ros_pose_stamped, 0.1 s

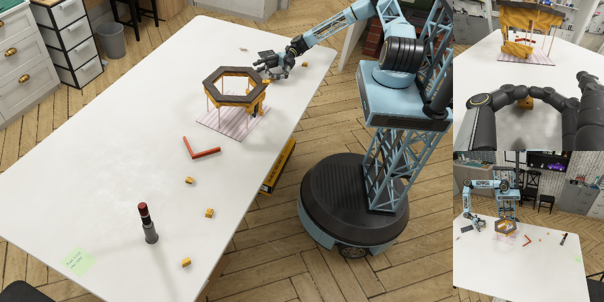R 551 -291 40, 52 82 -22, 85 -52 9, 0, tips 0 -12 158, 30 100 174, 0 10 160, -30 100 174. Base. Camera 581 1306 1154, 9 -67 -73, -99 -13 0
pose: {position: {x: 0.5509, y: -0.2915, z: 0.0401}, orientation: {x: -0.668, y: -0.407, z: -0.559, w: 0.276}}
gripper: {position: 0.0000}
thumb: {thumb_x: 0.0000, thumb_y: -0.0124, thumb_z: 0.1581}
index: {index_x: 0.0303, index_y: 0.1002, index_z: 0.1740}
middle: {middle_x: 0.0000, middle_y: 0.0098, middle_z: 0.1605}
ring: {ring_x: -0.0303, ring_y: 0.1001, ring_z: 0.1738}
base: {forward: 0.0000, left: 0.0000, turn_left: 0.000}

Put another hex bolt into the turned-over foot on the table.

pose: {position: {x: 0.5520, y: -0.2914, z: 0.0379}, orientation: {x: -0.668, y: -0.407, z: -0.559, w: 0.275}}
thumb: {thumb_x: 0.0000, thumb_y: -0.0088, thumb_z: 0.1560}
index: {index_x: 0.0303, index_y: 0.1001, index_z: 0.1740}
middle: {middle_x: 0.0000, middle_y: 0.0039, middle_z: 0.1575}
